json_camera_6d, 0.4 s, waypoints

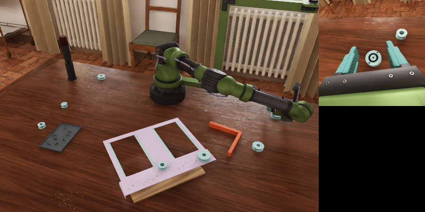R 495 8 1133, 8 -6 100, 100 4 -8, 65. Camera 1478, -1 -81 -58
{"arm": {"position": [0.495, 0.008, 1.133], "rotation": [0.031, -0.998, -0.058, 0.996, 0.035, -0.077], "gripper": 0.065}}

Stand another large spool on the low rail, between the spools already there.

{"arm": {"position": [0.493, 0.027, 1.147], "rotation": [0.027, -0.998, -0.058, 0.997, 0.031, -0.070], "gripper": 0.065}}
